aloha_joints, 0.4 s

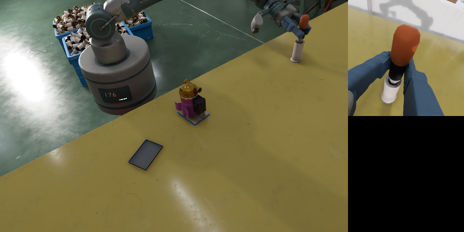R joints -101 69 51 -81 65 -65, 87 843 141, 82 47 -34, 50 -87 0, 28. Torso joints 109. Base. Camera 1142 394 781, -70 -10 -71, -1 99 -13
[-1.767, 1.209, 0.887, -1.415, 1.131, -1.133, 0.31, 0.109, 0.000, 0.000, 0.000]

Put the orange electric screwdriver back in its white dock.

[-1.767, 1.218, 0.886, -1.419, 1.129, -1.123, 0.00, 0.109, 0.000, 0.000, 0.000]
